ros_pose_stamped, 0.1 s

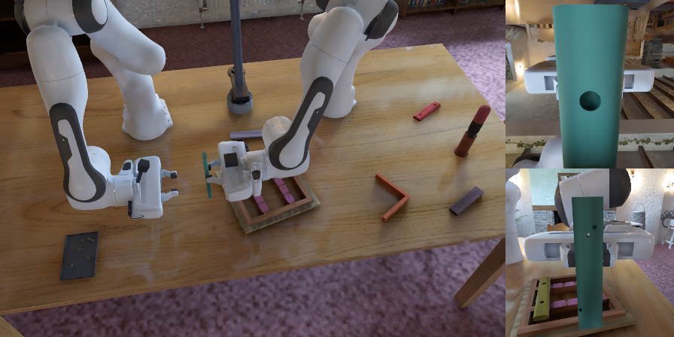R 481 -262 166, 0 100 0, 100 0 0, 50. L 480 -154 193, 1 -100 -1, 100 1 2, 31. Camera 1261 -161 1137, -63 11 -77, 16 99 0
right_pose: {position: {x: 0.4806, y: -0.2615, z: 0.1660}, orientation: {x: -0.500, y: -0.500, z: -0.500, w: 0.500}}
right_gripper: {position: 0.0499}
left_pose: {position: {x: 0.4797, y: -0.1538, z: 0.1933}, orientation: {x: 0.505, y: 0.500, z: -0.492, w: 0.504}}
left_gripper: {position: 0.0309}

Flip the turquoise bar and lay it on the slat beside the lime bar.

right_pose: {position: {x: 0.4807, y: -0.2648, z: 0.1661}, orientation: {x: -0.499, y: -0.500, z: -0.500, w: 0.501}}
left_pose: {position: {x: 0.4752, y: -0.1399, z: 0.1908}, orientation: {x: 0.561, y: 0.476, z: -0.445, w: 0.510}}
left_gripper: {position: 0.0251}
